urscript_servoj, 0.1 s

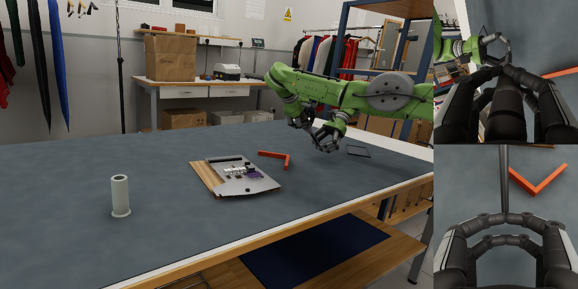R joints -11 3 68 16 73 -97 34, 554 69 60, -1 70 -72, 100 1 0, 0, tips 19 -6 130, 18 6 131, -18 5 130, -18 -5 130. L joints 21 -1 88 11 98 -133 -48, 553 177 182, 10 -74 -66, -1 66 -75, 0, tips 22 3 141, 18 -9 143, -18 -8 143, -18 18 146. Torso joints 657. Base. Camera -129 990 404, 81 -50 -31, -51 -86 6
servoj([-0.1918, 0.0543, 1.1868, 0.2733, 1.2773, -1.6881, 0.6020]) # right
rq_move(255) # right
set_thumb([0.019, -0.006, 0.130]) # right
set_index([0.018, 0.006, 0.131]) # right
set_middle([-0.018, 0.005, 0.130]) # right
set_ring([-0.018, -0.005, 0.130]) # right
servoj([0.3579, -0.0159, 1.5330, 0.1968, 1.7132, -2.3126, -0.8415]) # left
rq_move(255) # left
set_thumb([0.022, 0.003, 0.141]) # left
set_index([0.018, -0.009, 0.143]) # left
set_middle([-0.018, -0.008, 0.143]) # left
set_ring([-0.018, 0.018, 0.146]) # left
set_torso([0.657])
set_base([0.000, 0.000, 0.0000])

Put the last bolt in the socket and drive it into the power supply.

servoj([-0.1997, 0.0523, 1.1959, 0.2750, 1.2770, -1.6883, 0.6109]) # right
set_thumb([0.019, 0.005, 0.122]) # right
set_index([0.019, -0.013, 0.116]) # right
set_middle([-0.018, -0.013, 0.117]) # right
set_ring([-0.018, 0.012, 0.117]) # right
servoj([0.3546, -0.0227, 1.5329, 0.2017, 1.7090, -2.3069, -0.8451]) # left
set_thumb([0.018, -0.003, 0.137]) # left
set_index([0.018, 0.012, 0.131]) # left
set_middle([-0.018, 0.012, 0.131]) # left
set_ring([-0.018, -0.011, 0.131]) # left
set_base([0.000, 0.000, 0.0002])
